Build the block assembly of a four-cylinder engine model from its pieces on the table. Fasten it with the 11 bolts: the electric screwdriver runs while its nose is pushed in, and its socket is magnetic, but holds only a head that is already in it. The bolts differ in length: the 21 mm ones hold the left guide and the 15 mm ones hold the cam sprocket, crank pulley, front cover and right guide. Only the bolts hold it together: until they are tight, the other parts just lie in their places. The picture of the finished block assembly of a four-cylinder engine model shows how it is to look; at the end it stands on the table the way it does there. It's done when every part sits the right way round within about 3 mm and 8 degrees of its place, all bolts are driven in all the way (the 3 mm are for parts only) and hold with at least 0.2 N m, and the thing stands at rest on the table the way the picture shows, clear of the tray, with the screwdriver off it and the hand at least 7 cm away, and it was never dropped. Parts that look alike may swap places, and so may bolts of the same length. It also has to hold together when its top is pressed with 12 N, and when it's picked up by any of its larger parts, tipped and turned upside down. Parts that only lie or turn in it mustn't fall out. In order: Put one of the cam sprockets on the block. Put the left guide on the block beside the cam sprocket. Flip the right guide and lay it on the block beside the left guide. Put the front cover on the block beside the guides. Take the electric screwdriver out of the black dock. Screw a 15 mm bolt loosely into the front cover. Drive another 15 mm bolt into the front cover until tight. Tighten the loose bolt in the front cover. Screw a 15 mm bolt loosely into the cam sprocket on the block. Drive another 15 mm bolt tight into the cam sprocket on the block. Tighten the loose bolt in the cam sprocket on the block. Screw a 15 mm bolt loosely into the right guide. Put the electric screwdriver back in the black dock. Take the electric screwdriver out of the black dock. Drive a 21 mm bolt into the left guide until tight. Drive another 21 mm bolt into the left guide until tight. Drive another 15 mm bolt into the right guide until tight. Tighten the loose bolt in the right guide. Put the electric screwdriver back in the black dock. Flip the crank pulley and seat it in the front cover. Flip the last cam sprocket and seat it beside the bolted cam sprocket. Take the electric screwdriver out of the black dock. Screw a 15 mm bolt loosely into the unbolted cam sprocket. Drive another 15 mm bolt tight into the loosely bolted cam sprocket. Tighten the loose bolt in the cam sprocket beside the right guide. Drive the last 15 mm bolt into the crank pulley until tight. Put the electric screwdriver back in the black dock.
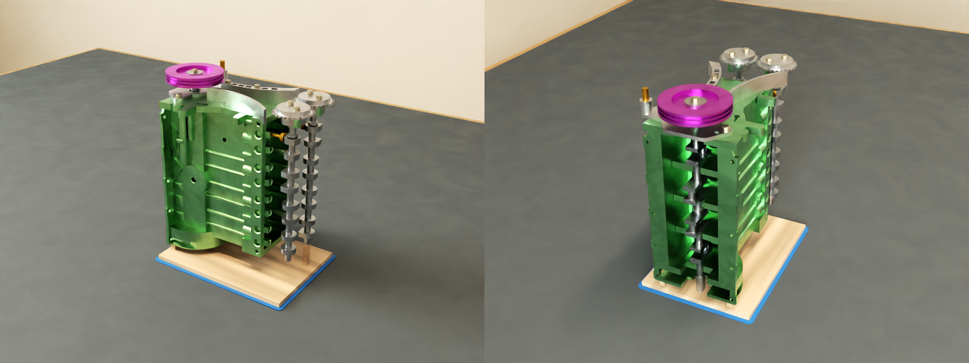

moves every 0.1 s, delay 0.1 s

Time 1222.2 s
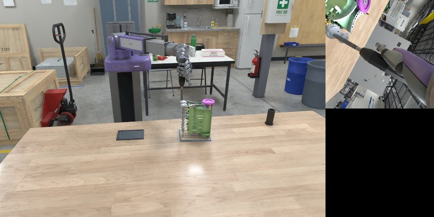C525 R515581515436530429575505435000t565596579i521545589m505538584r489534579l472541574e508561587

hold
R498499502
hold
hold
hold
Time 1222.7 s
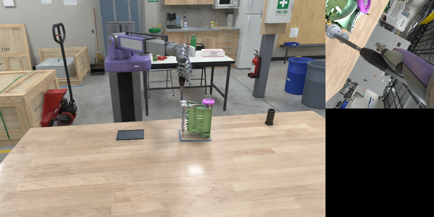C525 R515581515436530429575505435000t565596579i521545589m505538584r489534579l472541574e508561587

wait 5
R499500501500501500500
R500501500
R500502500
hold
R499501501m500499495
R499501501
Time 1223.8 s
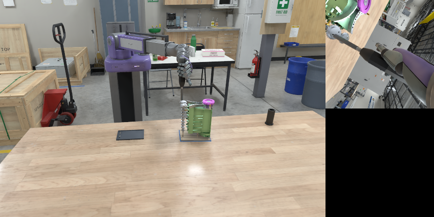C525 R515581515436530429575506434000t565596579i521545589m505538584r489534579l472541574e509561587

hold
hold
hold
R499501500
hold
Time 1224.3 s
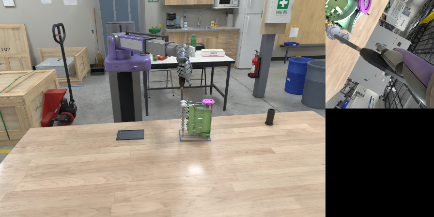C525 R515581515436530429575505434000t565596579i521545589m505538584r489534579l472541574e509561587

R499502501
hold
hold
hold
hold
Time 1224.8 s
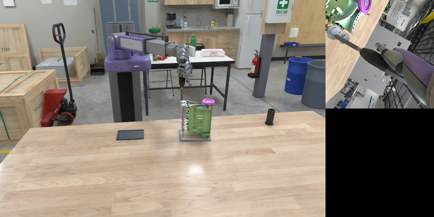C525 R515582515436530429575505434000t565596579i521545589m505538584r489534579l472541574e509561587

hold
R499502501
hold
hold
hold
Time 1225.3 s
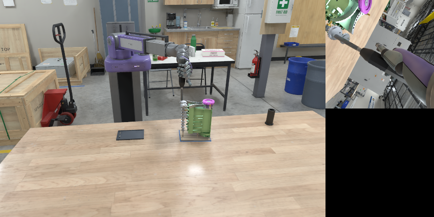C525 R515582515436530429575505434000t565596579i521545589m505538584r489534579l472541574e509562587

hold
hold
hold
hold
hold
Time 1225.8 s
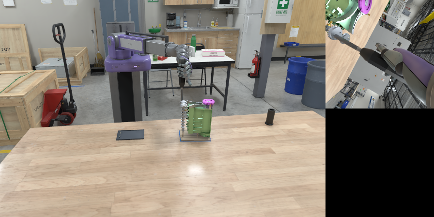C525 R515582515436530429575505434000t565596579i521545589m505538584r489534579l472541574e509562587

hold
hold
R499500500
R499499500
R499497501
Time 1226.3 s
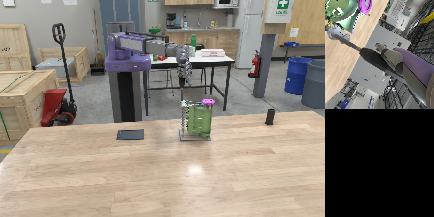C525 R515582515436530429575505434000t565596579i521545589m505538584r489534579l472541574e509562587

R499496501
R499495501
R499493501
R498492501500500500500
R498493501
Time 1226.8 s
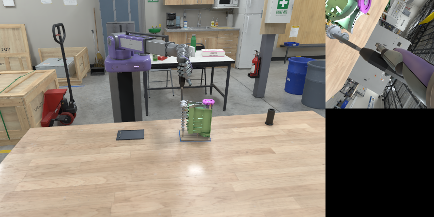C525 R515580515435529429575506434000t565596579i521545589m505538584r489534579l472541574e509560587

R499493501
R499493501
hold
hold
hold
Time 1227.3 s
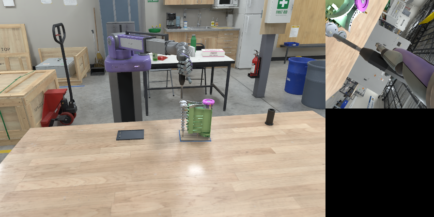C525 R515578515435529429575506434000t565596579i521545589m505538584r489534579l472541574e509559587

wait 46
R497498501
R493498501500502501500
R485500501501504503500
R476506500501506505500
R467512501501509506500
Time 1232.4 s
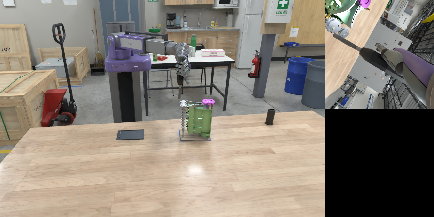C525 R510579515431526432571509431000t565596579i521545589m505538584r489534579l472541574e507560587

R459518502502512507500
R454521505502514507500
R452523507502515506500
R451524509503516504500
R452525510503516501500
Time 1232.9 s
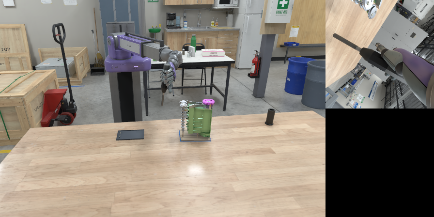C525 R490589517417520448555517418000t565596579i521545589m505538584r489534579l472541574e501568585

R451526509503517498500
R452526508502518496500
R451526507501519495500
R451525505500519494500
R450524503500518493500
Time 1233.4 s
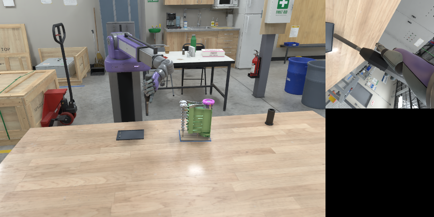C525 R465603522406524475530518406000t565596579i521545589m505538584r489534579l472541574e491578581

R450524503499518494500
R450523504498518495500
R449523504497518496500
R451521504497517497500
R455520505497515498500
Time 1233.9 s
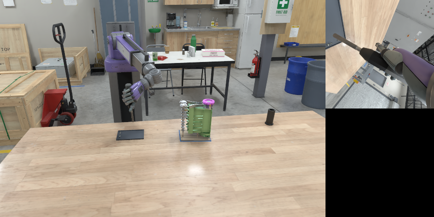C525 R438616525405531506499513401000t565596579i521545589m505538584r489534579l472541574e474588572

R461519505497513498500
R468518504498511499500
R476516504498509499500
R485514503498506499500
R491511503
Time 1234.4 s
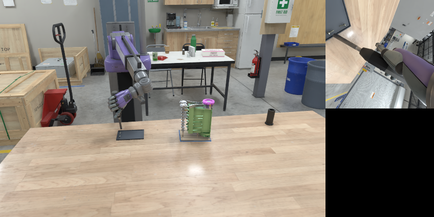C525 R424626527408533521481509402000t565596579i521545589m505538584r489534579l472541574e465597567

R496506502
hold
hold
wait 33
R500498501
R501498501
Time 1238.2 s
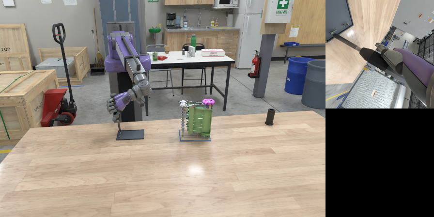C525 R423628528408533521481509402000t565596579i521545589m505538584r489534579l472541574e465598567

R501499501
R500500501
R499501501
R499502501
R498503500
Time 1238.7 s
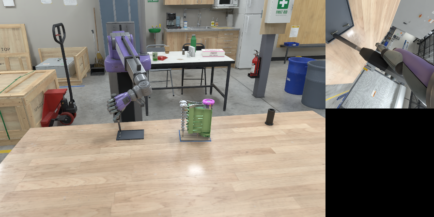C525 R424628528408533521481509402000t565596579i521545589m505538584r489534579l472541574e465599567

R498503500
hold
hold
hold
hold
hold
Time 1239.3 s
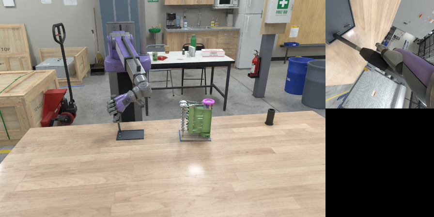C525 R423630527408533521481509402000t565596579i521545589m505538584r489534579l472541574e465600567

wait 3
R500499500
R503499499
R508499498
R511499496500498499500
R512499494500496499500
R511499493500493500500
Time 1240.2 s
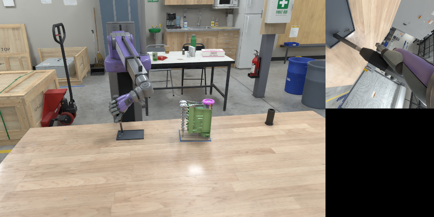C525 R427630526408534520483509402000t565596579i521545589m505538584r489534579l472541574e467600566

R510499492499489500500
R510499492499487499500
R510499492500487499500
R510499492500487500500
R510499492500486500500
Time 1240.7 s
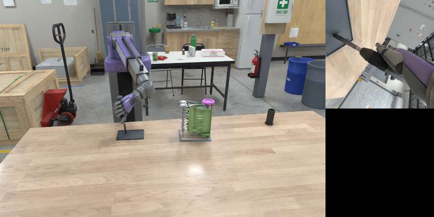C525 R433630520406533500503509400000t565596579i521545589m505538584r489534579l472541574e469600570

R510499493500486499500
R510499492500487499500
R510499492499487499500
R510499492499487500500
R510499493500487500500
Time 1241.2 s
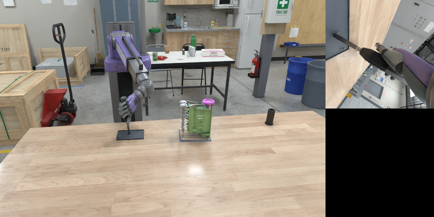C525 R438630515408534481523509403000t565596579i521545589m505537584r489534579l472541574e467600573

R510499493500487500500
R510499493500488499500
R510499494499488499500
R510499494499487499500
R510499494500487500500
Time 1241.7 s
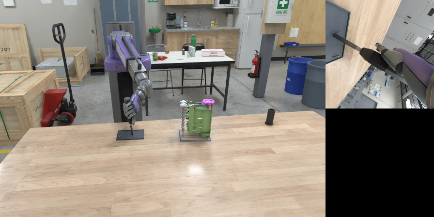C525 R445630511415533460545508411000t565596579i521545589m505537584r489534579l472541574e464599577

R511499493500488500500
R511499494500488500500
R510499494500488499500
R510499494500489499500
R511499494500491499500
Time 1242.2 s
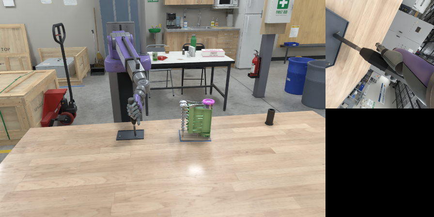C525 R451630506425534443562509422000t565596579i521545589m505537584r489534579l472541574e462599578

R512499495499494500500
R512499496
R510499496
R506499496
R503499497
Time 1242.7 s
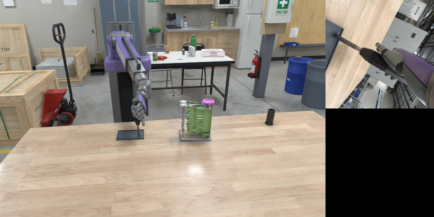C525 R457630504428533439566508426000t565596579i521545589m505537584r489534579l472541574e464600576

R501499498
R501499499
R501499499
hold
R500498501
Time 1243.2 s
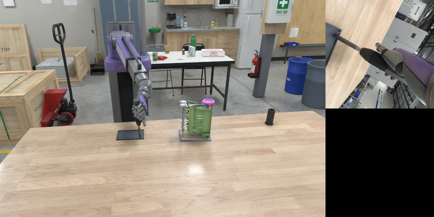C525 R458630503428533439566508426000t565596579i521545589m505537584r489534579l472541574e465600575

R499498502
R499499502
hold
hold
hold
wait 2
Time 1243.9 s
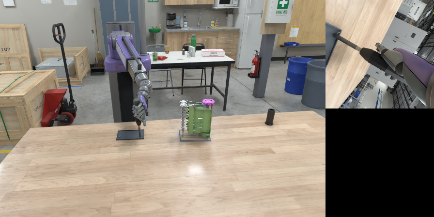C525 R458630503428533439566508426000t565596579i521545589m505537584r489534579l472541574e465600576

hold
hold
hold
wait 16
R499497501
R499491502501501499500
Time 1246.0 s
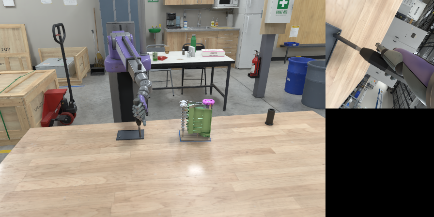C525 R458630503428533439566508426000t565596579i521545589m505537584r489534579l472541574e465600576

R499487503501504497500
R498488506502509493500
R497494508503513490500
R497498509504516488500
R497500508505516488500
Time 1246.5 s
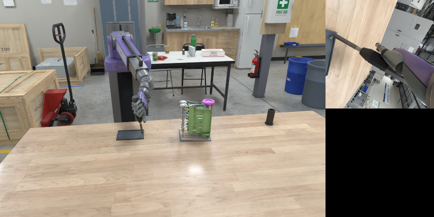C525 R457627506424544453554504416000t565596579i521545589m505537584r489534579l472541574e469594575

R497502509506516488500
R496504509506516488500
R496504509505516488500
R495505508505516488500
R493506509506516488500
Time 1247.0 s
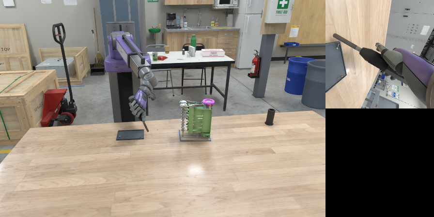C525 R455630511425562478530503405000t565596579i521545589m505537584r489534579l472541574e472590570

R492507509506516488500
R492507510506516489500
R491507510506517489500
R490508511506517489500
R490508512506517489500
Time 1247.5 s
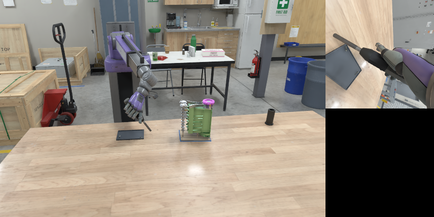C525 R451636517436577505504510401000t565596579i521545589m505537584r489534579l472541574e470587565

R490508514505517489500
R489508515505517489500
R489508515505517490500
R489507514506517490500
R488507514506517490500
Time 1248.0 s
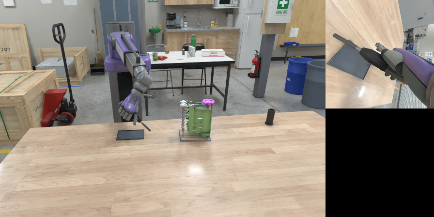C525 R447641525455585528477520405000t565596579i521545589m505537584r489534579l472541574e464587561

R487507515505517490500
R488507516505517490500
R488506517505517490500
R488506517505517490500
R488506516505517490500
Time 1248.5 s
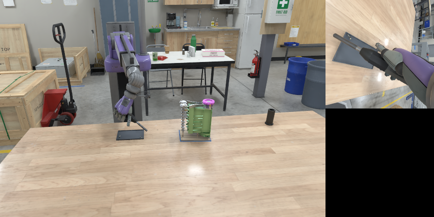C525 R443646533478587544457532416000t565596579i521545589m505537584r489534579l472541574e457587559

R489506514505517490500
R489507513505517490500
R489508512504517490500
R490509510504517490500
R491509507503515490500
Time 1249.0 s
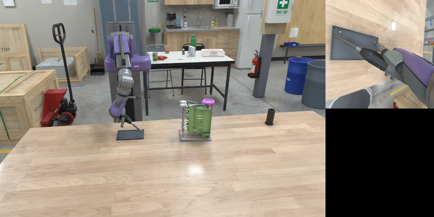C525 R439650540507584554442547434000t565596579i521545589m505537584r489534579l472541574e445588557

R493510505502513491500
R496510502501508494500
R499510500
hold
hold
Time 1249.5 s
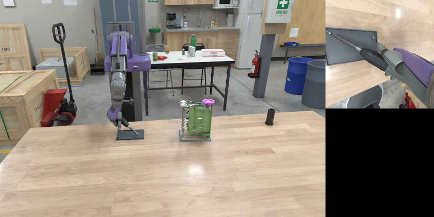C525 R438656541524581554438556445000t565596579i521545589m505537584r489534579l472541574e437593556

R499498501
R499498501499500500500
hold
hold
R499498500499500500500
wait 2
R500498501
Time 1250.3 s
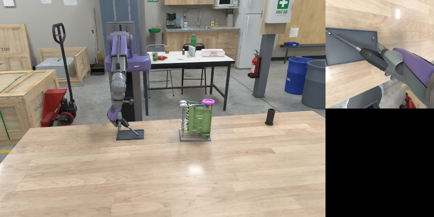C525 R438656541524581553438555445000t565596579i521545589m505537584r489534579l472541574e437593556

hold
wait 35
R500500500499499500500
R500503498499497500500
R501503497499497500500
R502501498
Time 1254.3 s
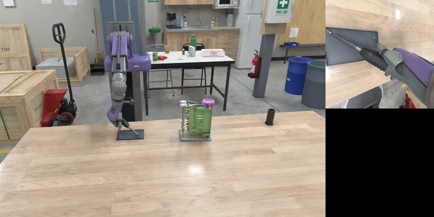C525 R438657540523581554439555443000t565596579i521545589m505537584r489534579l472541574e438595556

R503499499
R503499499
R502499499
R501500500
R501499500
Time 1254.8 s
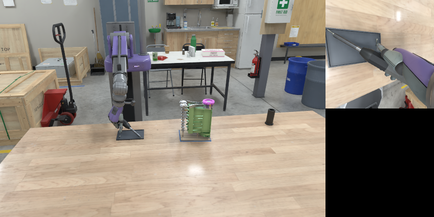C525 R440658539522581554439555442000t565596579i521545589m505537584r489534579l472541574e439595555

hold
R501498500
R501498499
hold
hold
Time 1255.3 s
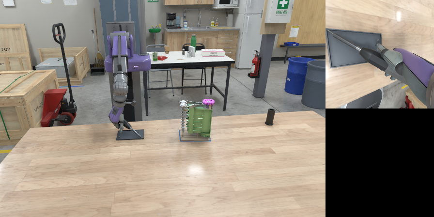C525 R440658539522581554439555442000t565596579i521545589m505537584r489534579l472541574e440595555

hold
hold
hold
hold
hold
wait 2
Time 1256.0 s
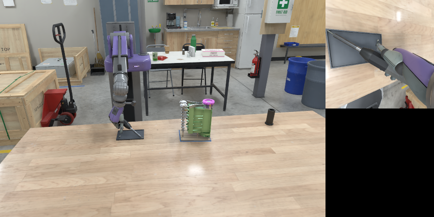C525 R440658539522581554439555442000t565596579i521545589m505537584r489534579l472541574e439595555

R500499500
hold
R500498500500500501500
R499498499497498504500r500499496
R498500498491494506500
R497501497487492507500
R496501497486491508500m500499495
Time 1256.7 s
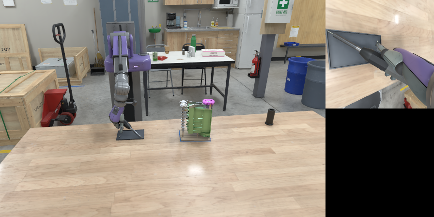C525 R440659538516586548440547436000t565596579i521545589m505537583r489534579l472541574e442595559

R497501496485491508500
R497501496485491508500
R497501496485491508500
R497500496485491509500r500499495
R497500496485491509500
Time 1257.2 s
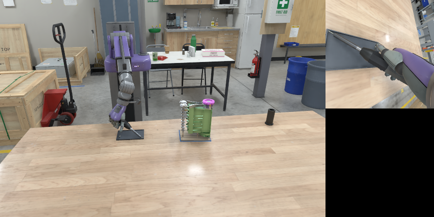C525 R437660535498596527446521419000t565596579i521545589m505537583r489534578l472541574e445598571

R497500496485491508500
R498500496485491508500m500499495
R498499496485491509500
R498499496485492509500
R497499496485492508500
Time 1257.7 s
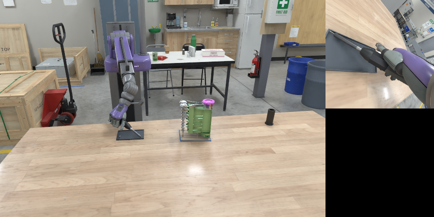C525 R435660531482598500457493410000t564596579i521545589m505537583r489534578l472541574e447604582

R497498495485491508500
R498498496485491509500
R498498496485492509500
R498498496485492508500
R498498496485492508500
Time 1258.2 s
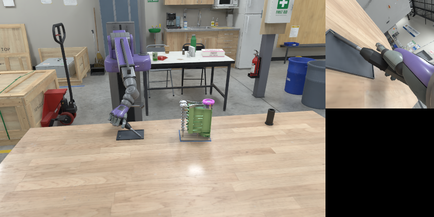C525 R433660528470591472473464411000t565596579i521545589m505537583r489533578l472541574e446613590

R498497497485492508500
R499496497485492508500
R499496497485492508500
R499496496485492509500
R499496496485492508500m500499495
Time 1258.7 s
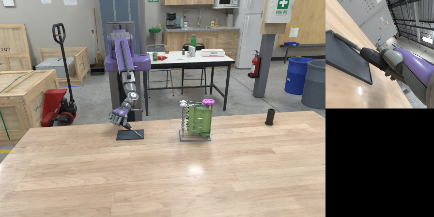C525 R433658525464577446491440420000t565596579i521545589m505537583r489533578l472541574e444623596

R500499498489494505500
R499502499493497500500l501499498
R499504500497499497500
R499504500498500497500
R500502501499500498500m500499495
